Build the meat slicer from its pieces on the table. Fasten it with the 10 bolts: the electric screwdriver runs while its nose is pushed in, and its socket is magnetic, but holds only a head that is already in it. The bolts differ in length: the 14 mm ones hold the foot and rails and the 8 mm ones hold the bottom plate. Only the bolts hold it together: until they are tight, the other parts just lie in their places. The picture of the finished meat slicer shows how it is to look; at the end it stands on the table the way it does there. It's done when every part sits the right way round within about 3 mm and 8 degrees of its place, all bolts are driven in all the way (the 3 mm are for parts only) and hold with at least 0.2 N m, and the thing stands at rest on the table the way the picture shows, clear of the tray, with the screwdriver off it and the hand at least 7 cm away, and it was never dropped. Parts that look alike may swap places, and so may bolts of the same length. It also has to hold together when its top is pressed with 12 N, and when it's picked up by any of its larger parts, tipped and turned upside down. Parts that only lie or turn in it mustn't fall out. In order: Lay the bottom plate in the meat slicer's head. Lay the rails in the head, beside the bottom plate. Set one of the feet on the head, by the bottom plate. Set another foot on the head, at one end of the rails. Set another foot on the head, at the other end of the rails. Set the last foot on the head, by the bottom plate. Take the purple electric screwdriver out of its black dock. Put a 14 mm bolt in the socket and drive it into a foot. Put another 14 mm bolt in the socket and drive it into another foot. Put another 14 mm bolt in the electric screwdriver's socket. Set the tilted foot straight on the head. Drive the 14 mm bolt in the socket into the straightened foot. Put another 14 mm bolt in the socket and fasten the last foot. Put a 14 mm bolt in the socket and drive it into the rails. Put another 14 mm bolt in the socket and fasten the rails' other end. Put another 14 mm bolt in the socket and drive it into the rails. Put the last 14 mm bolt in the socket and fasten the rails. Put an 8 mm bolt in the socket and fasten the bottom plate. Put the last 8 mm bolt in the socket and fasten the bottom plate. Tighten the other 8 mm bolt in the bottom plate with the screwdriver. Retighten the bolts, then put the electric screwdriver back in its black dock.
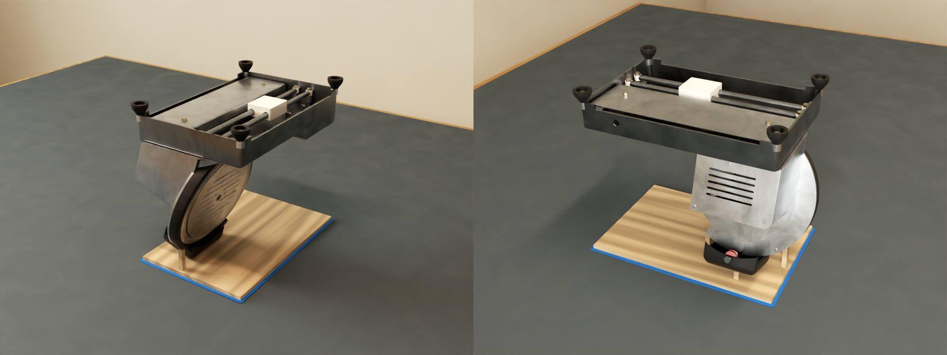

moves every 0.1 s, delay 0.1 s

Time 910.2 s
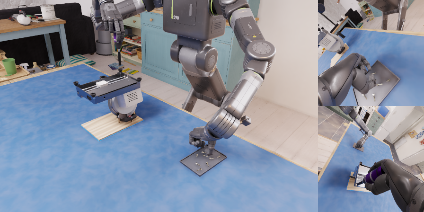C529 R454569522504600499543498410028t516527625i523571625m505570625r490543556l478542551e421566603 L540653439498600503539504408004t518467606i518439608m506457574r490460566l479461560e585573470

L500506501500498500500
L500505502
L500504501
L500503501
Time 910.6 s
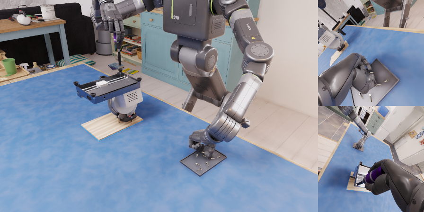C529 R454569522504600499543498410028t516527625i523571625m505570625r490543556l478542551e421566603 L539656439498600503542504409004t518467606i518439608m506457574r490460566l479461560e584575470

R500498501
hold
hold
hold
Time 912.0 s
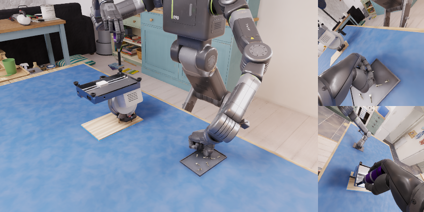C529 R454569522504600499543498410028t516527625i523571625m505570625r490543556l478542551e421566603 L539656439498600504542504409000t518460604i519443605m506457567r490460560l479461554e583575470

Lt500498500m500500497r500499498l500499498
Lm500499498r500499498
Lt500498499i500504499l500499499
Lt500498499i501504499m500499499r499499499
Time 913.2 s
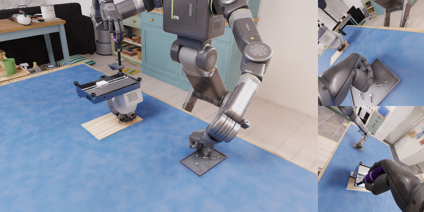C529 R454569522504600499543498410028t516527625i523571625m505570625r490543556l478542551e421566603 L539656439498600504542504409000t518458604i519445606m506455563r490457556l478458551e583575470

hold
hold
L503501500t500498500
L503500500t500499500i500503499
L503498500r500501500
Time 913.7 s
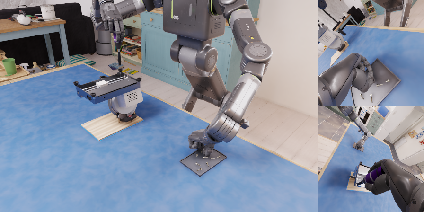C529 R454569522504600499543498410028t516527625i523571625m505570625r490543556l478542551e421566603 L539656439498600504542504409000t518459605i519445607m506455563r490456556l478458551e583575470

L502495501m500500501r500501501l501501501
L501489501i500502499m500500502
L500482501r500500502
L500480501m500500502l500500501
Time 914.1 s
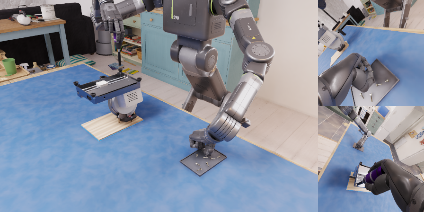C529 R454569522504600499543498410028t516527625i523571625m505570625r490543556l478542551e421566603 L540654439498600503542504409000t518459605i519446607m506455564r490458557l479459552e585574470

L500482502r500500501
L500489502r500501501l500500501
L500494501m500501501
Ll501501501
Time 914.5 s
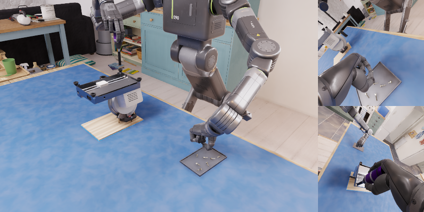C529 R454569522504600499543498410028t516527625i523571625m505570625r490543556l478542551e421566603 L540648439498600503542503409000t518459605i519446607m506455565r490458558l478459553e588571469

hold
Lm500500501
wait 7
Rt501531488 Lr500500501
hold
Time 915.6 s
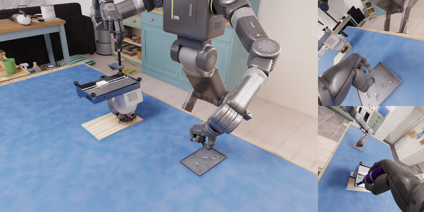C529 R454569522504600499543498410028t516527625i523571625m505570625r490543556l478542551e421566603 L540648439498600503542504409000t518459605i519446607m506456567r490458559l479460554e588571469

hold
hold
Rt503532488
Lt501499500
hold
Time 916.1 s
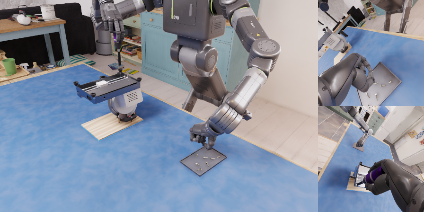C529 R454569522504600499543498410028t515527624i523571625m505570625r490543556l478542551e421566603 L539648439498600503542504409000t518459605i519446607m506456567r490458560l479460554e588571469

hold
hold
hold
hold
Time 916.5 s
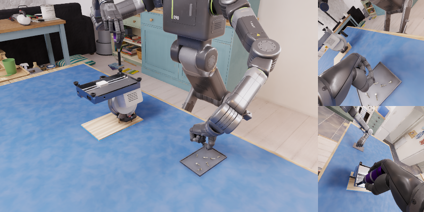C529 R454569522504600499543498410028t516527624i523571625m505570625r490543556l478542551e421566603 L540648439498600503542504409000t518459605i519446607m506456567r490458560l479460554e588571469

R502497501499500499500 L500498503498499500500
R507496500498500498500 L498496506495497499500
R514494497496500496500 L494493511491494498500
R523492493494500494500 L488489518485491498500
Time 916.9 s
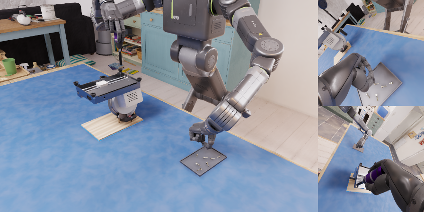C529 R456569521506600498543496410028t515527624i523571625m505570625r490543556l478542551e421567603 L539647440499600499544499410000t518459605i519446607m506456567r490458560l479460554e591571470

R531491488492499492500 L481486524479488500500
R538489484492498491500 L473483530475487503500e533479504
R540488479493498492500 L465483532473487507500t500499499
R540489475495498495500 L459484533474489513500
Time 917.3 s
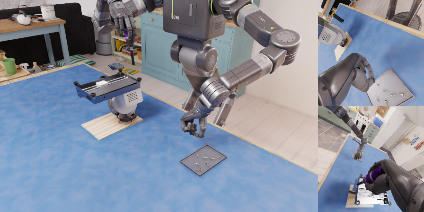C529 R469565515516598488543482412028t515527624i523571625m505570625r490543556l478542551e424570598 L531642448501595469558474423000t518459605i519446607m506456567r490458560l479460554e604564471

R537493472497498498500 L459486532476492519500
R534497473499498500500 L463487530479494522500
R531500475501499501500 L468487529481496523500i500502500
R529504477503500503500 L474487531483497523500e512528518
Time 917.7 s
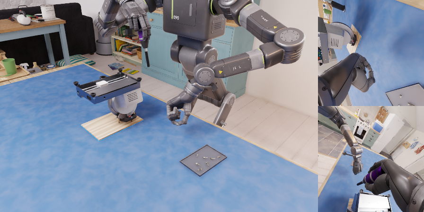C529 R484564504519597486545479413028t515527624i523571625m505570625r490543556l478542551e430570585 L515637458485579440573468440000t518459605i519446607m506456567r490458560l479460554e609563473

R528507478504500504500 L479487533483497523500e515540527
R528511480504501505500 L486487534483496523500t500498500
R527513481504502506500t504532488 L492486534483496523500
R525515483504502506500 L497485535483496523500
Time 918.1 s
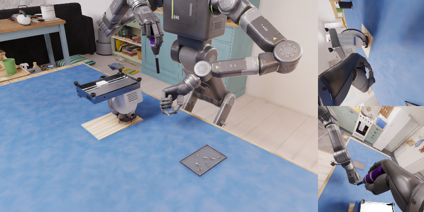C529 R495568495514599492546487412028t516527624i523571625m505570625r490543556l478542551e437567573 L506631471466556424584481449000t518459605i519446608m506456567r490458560l479460554e614576482

R523517485504502505500 L500486536484495522500t500498499
R521521487504502505500 L503486536484495520500i501502499
R515523491503502504500t502532488 L504489529487496515500
R508523495502501502500 L503493520491497510500
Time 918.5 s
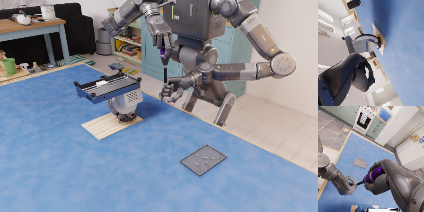C529 R504576489506600499544496410028t517527625i523571625m505570625r490543556l478542551e444565565 L505624484458528414589496455000t518458606i519446608m506456567r490458560l479460554e621592502

R502521498501501501500 L502497510495498505500
R500518499
R499513500
R499508501 L499500500499499500500
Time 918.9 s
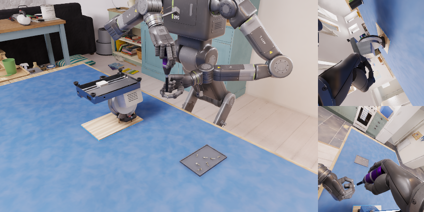C529 R505585488504600500543498410028t517527625i523571625m505570625r490543556l478542551e447569564 L506623488458520411590500457000t518458606i520446608m506456567r490458560l479460554e624597513

R499502501
hold
hold
hold
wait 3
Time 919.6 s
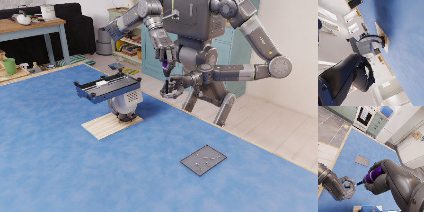C529 R505587487504600500543498410028t517527625i523571625m505570625r490543556l478542551e447570565 L506623488459519411591500458000t518458606i520446608m506456567r490458560l479460554e623598513

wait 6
Rt501531488
hold
hold
hold
hold
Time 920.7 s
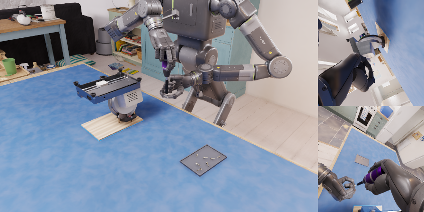C529 R505587487504600500543498410028t516527625i523571625m505570625r490543556l478542551e447570565 L506623488459519411591500458000t518458606i520446608m506456567r490458560l479460554e623598513

hold
hold
Rt503531488
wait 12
Lt501498499
hold
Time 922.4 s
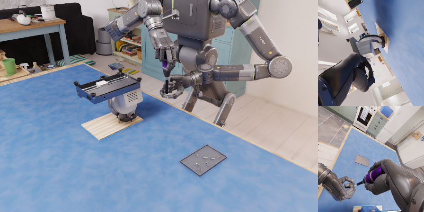C529 R505587487504600500543498410028t516527625i523571625m505570625r490543556l478542551e447570565 L506623488459519411591500458000t518458606i520446608m506456567r490458560l479460554e623598513

hold
hold
hold
hold
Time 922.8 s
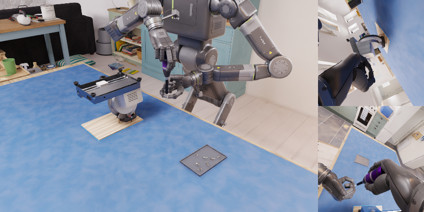C529 R505587487504600500543498410028t516527625i523571625m505570625r490543556l478542551e447570565 L506623488459519411591500458000t519459606i520446608m506456567r490458560l479460554e623598513

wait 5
R500499501500501500500
R500499503500506499500
R500500506500512498500
R499502507499515499500
R500503506499516500500
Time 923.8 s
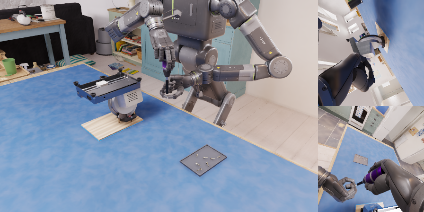C529 R505587489506600499533498406028t516527625i523571625m505570625r490543556l478542551e447571565 L506623488459519411591500458000t519459606i520446608m506456567r490458560l479460554e623598513

R501501504500515500500
R501500502500515500500
R500501501500515500500
R500502501500514500500
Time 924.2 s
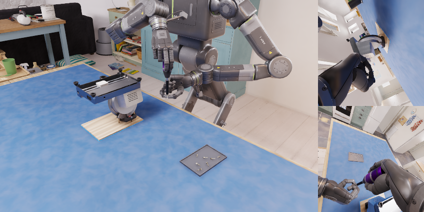C529 R505589490505600498512497401028t516527625i523571625m505570625r490543556l478542551e448573566 L506623488459519411591500458000t519459606i520446608m506456567r490458560l479460554e623598513

R501500501500509500500m501485495
R501499501
R500499502
hold
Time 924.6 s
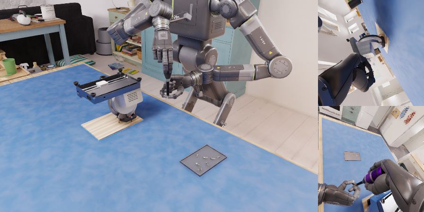C529 R506590490505600498501497400028t516527625i523571625m506570625r490543556l478542551e450574565 L506623488459519411591500458000t519459606i520446608m506456567r490458560l479460554e623598513

R498499502
R497499502500499500500
R497499501500497500500
R498499499500496500500
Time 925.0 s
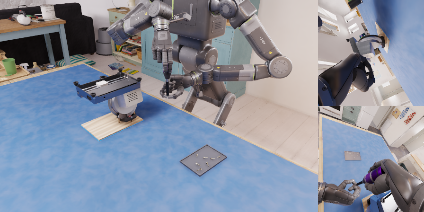C529 R505590490505600498502498400028t516527625i523571625m506570625r490543556l478542551e449574565 L506623488459519411591500458000t519459606i520446608m506456567r490458560l479460554e623598513

R499499499500502500500
R500499499500507500500m500484494
R501499500500501500500
R501498500500490500500
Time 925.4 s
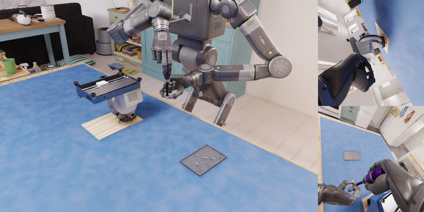C529 R505590489505600498499498400028t516527625i523571625m506570625r490543556l478542551e449574565 L506623488459519411591500458000t519459606i520446608m506456567r490458560l479460554e623598513

R500498501500485500500
R500499502499484500500
R499499503499486499500
R498499503500490499500 Li500502499
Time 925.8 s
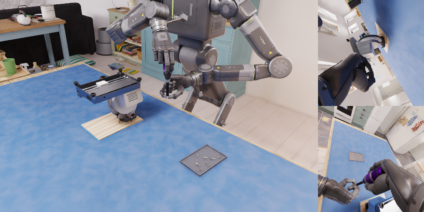C529 R506590490505600498519497402028t516527625i523571625m506570625r490543556l478542551e448574566 L506623488459519411591500458000t519459606i520446608m506456567r490458560l479460554e623598513

R498498502500501499500
R498499501500512500500
R499499501500519500500
R500499500500520500500
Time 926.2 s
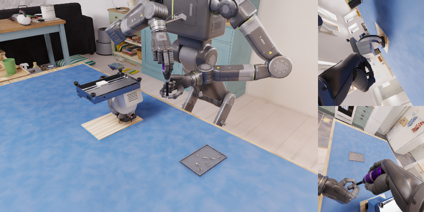C529 R505590490505600498514497401028t516527625i523571625m506570625r490543556l478542551e447574567 L506623488459519411591500458000t519459606i519446608m506456567r490458560l479460554e623598513

R501499500500520500500
R501499500500520500500
R500499501500518500500t503531488
R499499502500513500500m499484494
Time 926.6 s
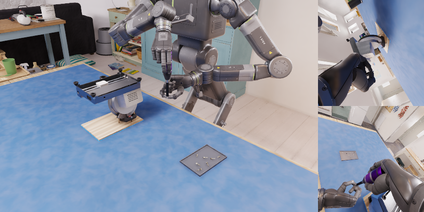C529 R505591490505600497486497401028t516527625i523571625m506570625r490543556l478542551e451575564 L506623488459519411591500458000t519459606i519446608m506456567r490458560l479460554e623598513

R499499501500501500500
R499499500500488500500
R498498500500481500500 Lt499498499
R499498500500480500500
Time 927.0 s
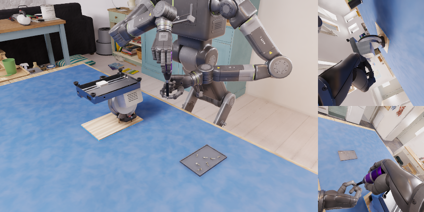C529 R506591490505600497489498401028t517527625i523571625m505570625r490543556l478542551e452575564 L506623488459519411591500458000t519459606i519446608m506456567r490458560l479460554e623598513

R500499501500480500500
R500499501500480500500
R500499501500483500500
R499499501500489500500
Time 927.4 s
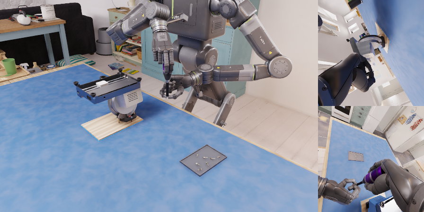C529 R506591490505600498517498401028t517527625i523571625m505570625r490543556l478542551e448575566 L506623488459519411591500458000t519459606i519446608m506456567r490458560l479460554e623598513

R498499502500502500500
R498499502500512499500
R500499501500512499500 Lt499497498
hold
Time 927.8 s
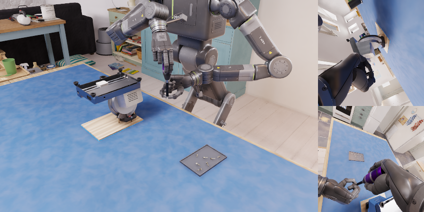C529 R505591490506600498513497401028t517527625i523571625m505570625r490543556l478542551e448575566 L506623488459519411591500458000t519459606i519446608m506456567r490458560l479460554e623598513

R500500501
hold
hold
hold
Rt502531488e531535501
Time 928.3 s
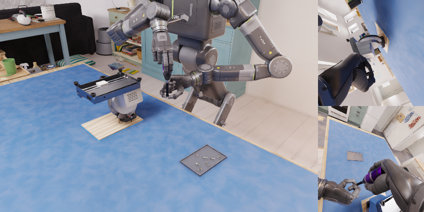C529 R505591490505600498510498401028t517527625i523571625m505570625r490543556l478542551e449575566 L506623488459519411591500458000t519459606i519446608m506456567r490458560l479460554e623598513

hold
R500500501500500500500
hold
R499499501
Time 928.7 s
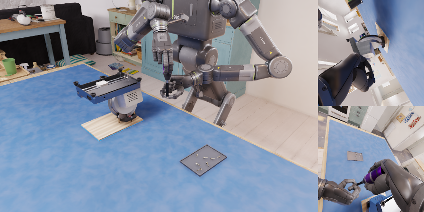C529 R506591490505600498511497401028t516527625i523571625m505570625r490543556l478542551e456584566 L506623488459519411591500458000t519459606i519446608m506456567r490458560l479460554e624598513

L499499501t499498499
L500500501
L500502501
Rt502531488 L500504501
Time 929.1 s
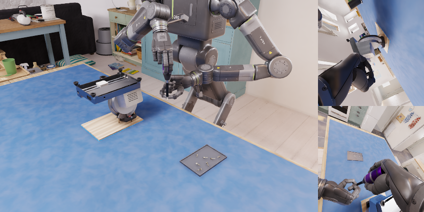C529 R505591490505600498511497401028t517527625i523571625m505570625r490543556l478542551e456584566 L506623488459519411591500458000t519459606i519446608m506456567r490458560l479460554e624598514

L500505501
L500506501
L500506501
L500506502
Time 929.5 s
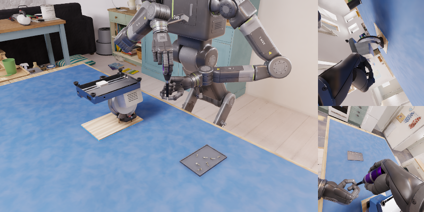C529 R505591490505600498511498401028t516527625i523571625m505570625r490543556l478542551e456584567 L506625488459519411591500458000t518459606i519446608m506456567r490458560l479460554e623599515

L501505504
L501504506
L501502504i500502499
Rt501531488 L500501502
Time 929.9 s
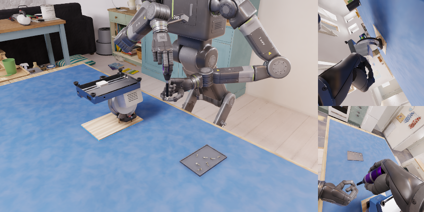C529 R505591490505600498511497401028t516527625i523571625m505570625r490543556l478542551e456584567 L507627489459519411591500458000t518458606i519447608m506456567r490458560l479460554e624599517

L499499500
hold
hold
hold
Rt502531488
